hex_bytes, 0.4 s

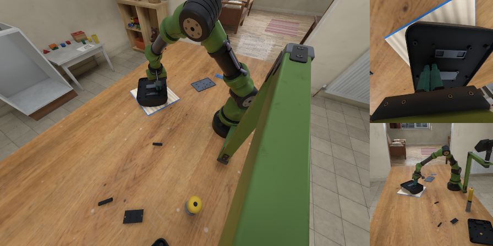R -156 463 599, -11 97 23, -92 -1 -39, 6. Camera 537, 0 81 59, 100 0 0

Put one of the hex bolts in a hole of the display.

7F280A7DD800800800FFF
